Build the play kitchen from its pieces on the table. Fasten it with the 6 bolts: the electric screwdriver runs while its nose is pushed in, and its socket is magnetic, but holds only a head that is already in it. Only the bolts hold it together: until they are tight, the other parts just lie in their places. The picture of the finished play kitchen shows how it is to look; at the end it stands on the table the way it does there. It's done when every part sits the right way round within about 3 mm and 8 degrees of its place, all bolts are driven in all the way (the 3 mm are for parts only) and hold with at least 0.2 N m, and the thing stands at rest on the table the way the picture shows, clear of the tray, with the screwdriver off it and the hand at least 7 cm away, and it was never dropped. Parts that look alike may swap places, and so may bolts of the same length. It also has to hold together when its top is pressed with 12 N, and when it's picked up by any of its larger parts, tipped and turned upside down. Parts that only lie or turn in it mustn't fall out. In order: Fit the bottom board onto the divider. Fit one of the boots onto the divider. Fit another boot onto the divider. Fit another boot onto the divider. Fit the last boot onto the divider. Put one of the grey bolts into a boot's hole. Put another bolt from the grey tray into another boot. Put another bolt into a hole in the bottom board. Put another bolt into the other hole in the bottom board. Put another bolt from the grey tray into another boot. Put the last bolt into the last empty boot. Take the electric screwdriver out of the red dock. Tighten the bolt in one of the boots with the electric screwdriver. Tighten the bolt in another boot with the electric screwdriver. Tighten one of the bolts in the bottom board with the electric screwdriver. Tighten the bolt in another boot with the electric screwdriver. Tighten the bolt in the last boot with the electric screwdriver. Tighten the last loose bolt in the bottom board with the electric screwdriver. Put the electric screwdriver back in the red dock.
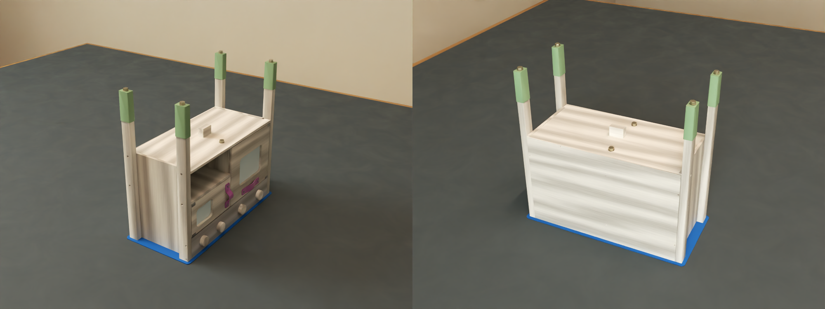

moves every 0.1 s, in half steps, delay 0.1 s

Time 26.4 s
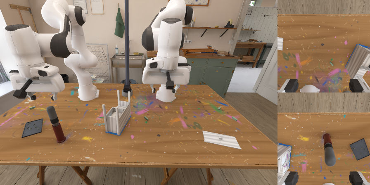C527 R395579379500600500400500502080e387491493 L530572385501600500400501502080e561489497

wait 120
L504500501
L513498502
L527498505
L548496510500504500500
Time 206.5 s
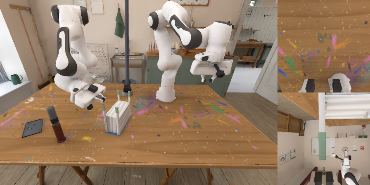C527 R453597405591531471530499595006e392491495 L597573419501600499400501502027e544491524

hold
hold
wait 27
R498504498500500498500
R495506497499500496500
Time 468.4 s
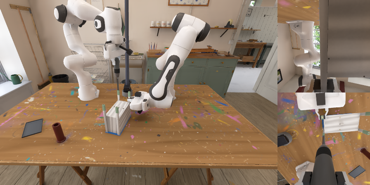C527 R467557453500600500464500407035e376490532 L484618447405509530470500405008e575505463

hold
hold
R498512500 L500504500
hold
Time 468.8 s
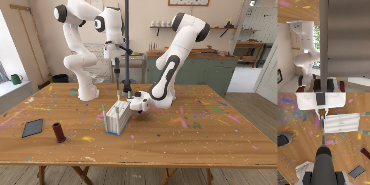C527 R467557453500600500464500407035e376490532 L484618447405509530470500405008e575505463

hold
R498510502500502502500 L500502500
hold
hold
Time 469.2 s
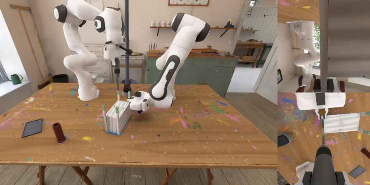C527 R467557453500600499463500407035e376490532 L484618447405509530470500405008e575505463

R498512500
hold
hold
R500498500500500500500
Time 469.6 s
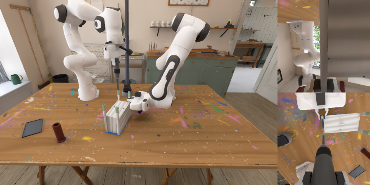C527 R467557453500600500464500407035e376490532 L484618447405509530470500405008e575505463

hold
hold
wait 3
L500504500
hold
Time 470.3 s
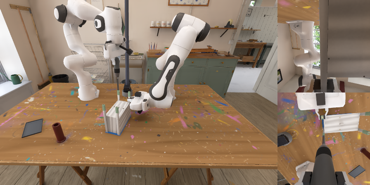C527 R467557453500600500464500407035e376490532 L484618447405509530470500405008e575505463

L500502500
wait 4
L500504500
R500500500
R500492500 L500502500
R497482496
R495474485
R494480465
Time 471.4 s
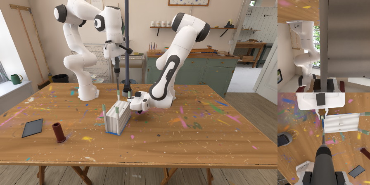C527 R467555453500600500464500407035e376490532 L484618447405509530470500405008e575505463

R491512439
R487540423
R485554425 L500504500
R488552439500500500500
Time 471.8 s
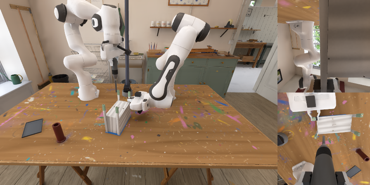C527 R465557441500600500464500407035e380488526 L484618447405509530470500405008e575505463

R490546455 L500502500
R493538471
R498526486
R501518494
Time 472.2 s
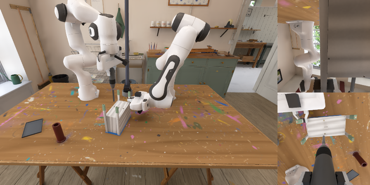C527 R462567431500600501464501407035e385488519 L484618447405509530470500405008e575505463

hold
hold
hold
hold
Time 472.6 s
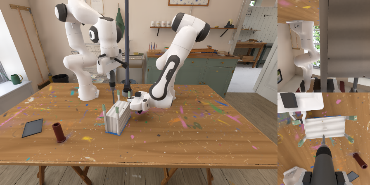C527 R462570430500600500464500407035e386488518 L484618447405509530470500405008e575505463

hold
hold
L500504500
hold
L500502500
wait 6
R500500500 L500504500
R498508500
R498518500 L500502500
R500522500
R500522500
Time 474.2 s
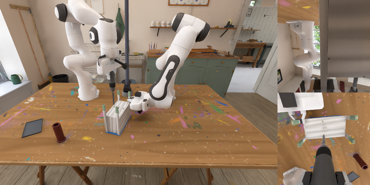C527 R462572430500600500464500407035e386488518 L484618447405509530470500405008e575505463

R500518500
R500514500
R500512500
R498510502
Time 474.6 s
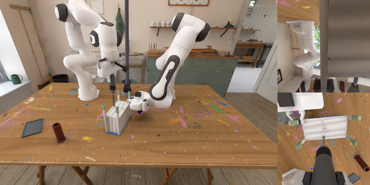C527 R462575430500600500464500407035e387488517 L484618447405509530470500405008e575505463

R496508503498502500500
L500504500
R498510500
R498510500
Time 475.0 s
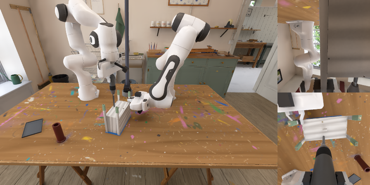C527 R462576430501600500463500407035e387488517 L484618447405509530470500405008e575505463

L500502500
R498510502
hold
R498510500
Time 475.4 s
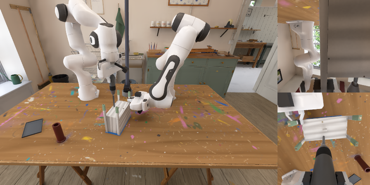C527 R462576430501600500463500407035e387488517 L484618447405509530470500405008e575505463

hold
R498510500
hold
hold
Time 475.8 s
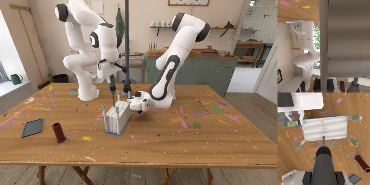C527 R462577430501600500463500407035e387488517 L484618447405509530470500405008e575505463

R498512502 L500504500
R498512500500502502500
R498510500
L500502500
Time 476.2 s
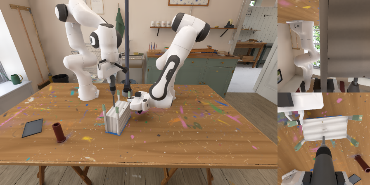C527 R462577430500600500463500407035e387488517 L484618447405509530470500405008e575505463

hold
R498512502
hold
hold
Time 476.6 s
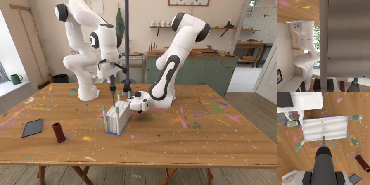C527 R462577430500600500462500407035e387488516 L484618447405509530470500405008e575505463

hold
hold
L500504500
hold
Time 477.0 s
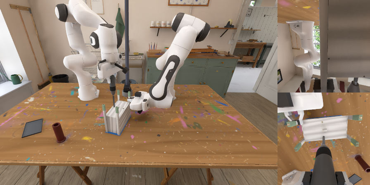C527 R462577430500600500462500407035e387488516 L484618447405509530470500405008e575505463

hold
L500502500
R498512500
hold
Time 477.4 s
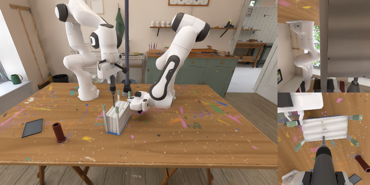C527 R462577430500600500462500407035e387488516 L484618447405509530470500405008e575505463

hold
R496510503500502500500
R500498500500500500500
hold
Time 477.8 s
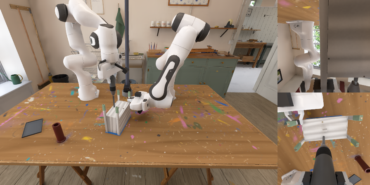C527 R462577430501600500463500407035e387488516 L484618447405509530470500405008e575505463

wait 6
L500504500
hold
L500502500
hold
hold
hold
hold
hold
L500504500
hold
L500502500
hold
hold
hold
hold
hold
L500504500
hold
L500502500
hold
hold
hold
hold
R500502500
R500492500 L500504500
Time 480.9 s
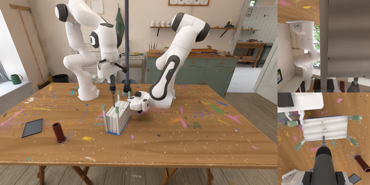C527 R462577430500600500463500407035e387488516 L484618447405509530470500405008e575505463

R498482498
R486466492
R468456481 L500502500
R444466467
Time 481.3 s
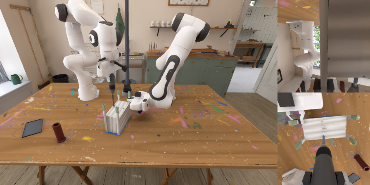C527 R461573430500600500463500407035e386488518 L484618447405509530470500405008e575505463

R421482455
R410490451
R410492449
R412492448
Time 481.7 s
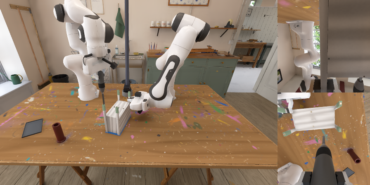C527 R446569421501600500464500407035e383488520 L484618447405509530470500405008e575505463

R412492450
R412494450
R412496450
R412498450
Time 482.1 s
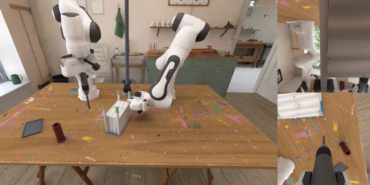C527 R427567410501600500464500407035e381488518 L484618447405509530470500405008e575505463

R411502452
R411504452
R413506452
R423512456
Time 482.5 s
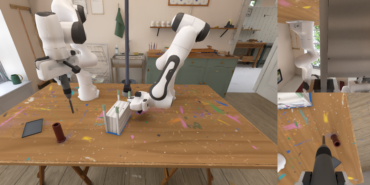C527 R408568400501600500464501407035e381488514 L484618447405509530470500405008e575505463

R433516463
R448518470
R463516476
R481518485
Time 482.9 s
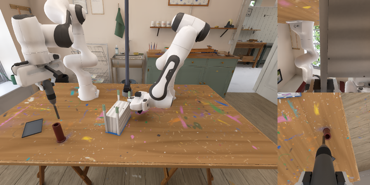C527 R393571392501600500463500407035e382488508 L484618447405509530470500405008e575505463

R491514493
R498508498
hold
L500504500
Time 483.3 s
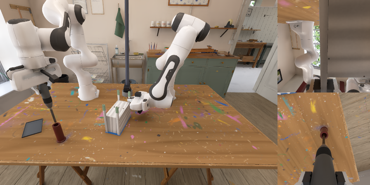C527 R390575390501600500463500407035e383488505 L484618447405509530470500405008e575505463

hold
L500502500
hold
hold
hold
hold
hold
hold
hold
hold
L500504500
hold
L500502500
hold
hold
hold
hold
hold
hold
hold
hold
hold
L500504500
hold
L500502500
hold
hold
hold
hold
hold
hold
hold
hold
hold
L500504500
hold
L500502500
hold
hold
hold
hold
hold
hold
hold
hold
hold
L500504500
hold
L500502500
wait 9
L500504500
hold
R500504500 L500502500
R498514498
R500528498
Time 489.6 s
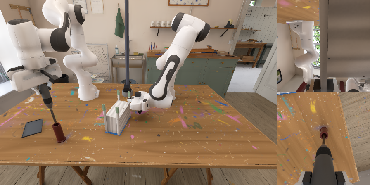C527 R390576390501600500463500407035e383488505 L484618447405509530470500405008e575505463

R500538498
R502550500
R500558500
R498558500
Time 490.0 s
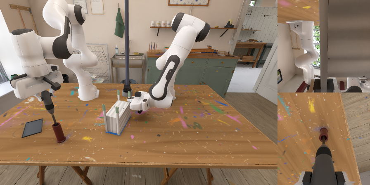C527 R390585390501600500463500407035e384489501 L484618447405509530470500405008e575505463

R496552501
R498544500
R500538502
R500530502
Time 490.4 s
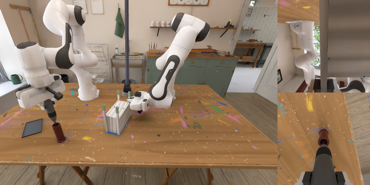C527 R390596390501600500463500407035e386490496 L484618447405509530470500405008e575505463

R500524500
R500516498
R500508498
R500506498
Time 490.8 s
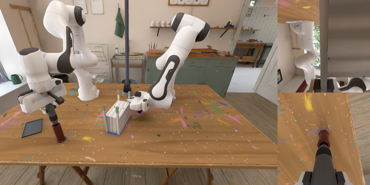C527 R390601390501600500463500407035e387491493 L484618447405509530470500405008e575505463

R500508500
R500508500
R498508500
R500506500
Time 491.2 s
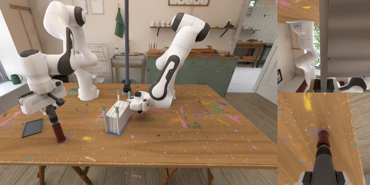C527 R389603390501600500463500407035e388491492 L484618447405509530470500405008e575505463

R500504500
R500504500
R500504500
hold
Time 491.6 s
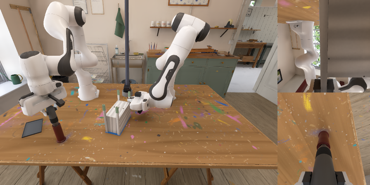C527 R390604390501600500463500407035e388492491 L484618447405509530470500405008e575505463

R500500500
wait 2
L500504500
hold
R500500500 L500502500
R500502500
R498502500
R498502500
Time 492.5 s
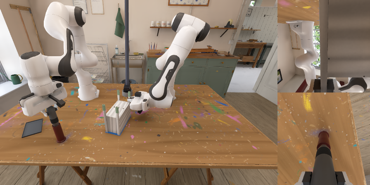C527 R390605390501600500463500407035e388492490 L484618447405509530470500405008e575505463

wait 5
R498502500500500502523 L500504500500500500520
hold
hold
hold
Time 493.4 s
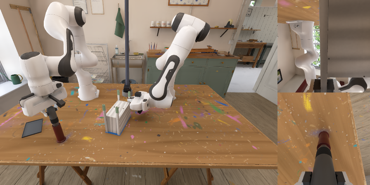C527 R390605390501600500463501407036e388492490 L484618447405509530470500405009e575505463

hold
L500498500
R502498500 L504498499
R502490500 L511498496
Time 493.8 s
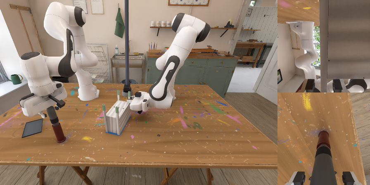C527 R390605390500600500463500407058e388492490 L484618447405509530470500405028e575506463

R500476500 L525496492
R498460502 L540494487
R498450500 L554488483
R500446498 L566480481
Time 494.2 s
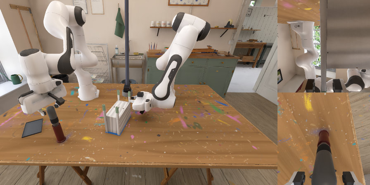C527 R390601390500600500463500407058e387491493 L489618446405509530470500405028e577504465

R500448498 L570472480
R500456500 L564470483
R500468500 L554472485
R502478500 L543476489
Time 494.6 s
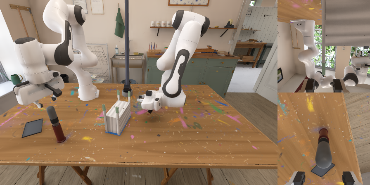C527 R389590390500600500463500407058e385490498 L503612441405510529470500404028e578499473

R502488500 L531482491
L519488493
L511494494
hold
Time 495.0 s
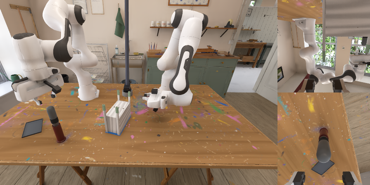C527 R390587390500600500463500407058e385489500 L510608439405510530470500405028e577497478

L500498500
hold
L500500500
hold
